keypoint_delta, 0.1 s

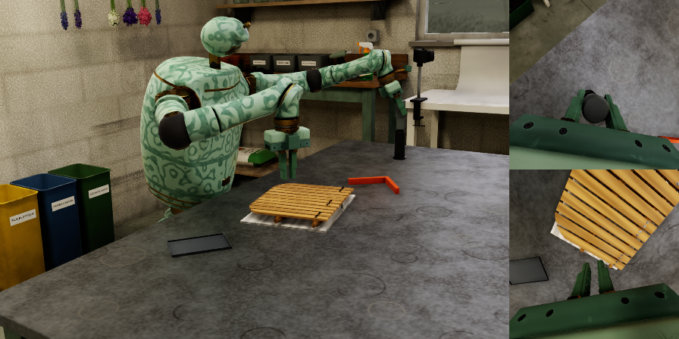R 72 413 1443, 0 100 0, 93 0 36, 14. L 535 371 2096, 43 90 -2, -4 0 -100, 34. Base. Camera 1314, -1 26 96, 100 4 0

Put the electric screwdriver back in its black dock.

R500500500496500498504500501 L500501501501499509500499489
